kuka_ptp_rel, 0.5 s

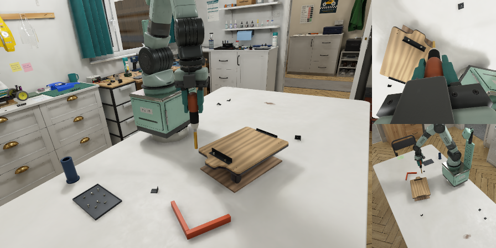R joints 6 19 -28 124 13 40 22, 323 -221 267, -1 0 -100, -91 -42 1, 34. Camera 717 -763 517, -57 71 -41, 80 59 -8

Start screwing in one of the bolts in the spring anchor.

PTP_REL {A1 -2.81, A2 4.60, A3 3.13, A4 -4.59, A5 1.83, A6 -0.07, A7 2.50}
GRIP(0.4)
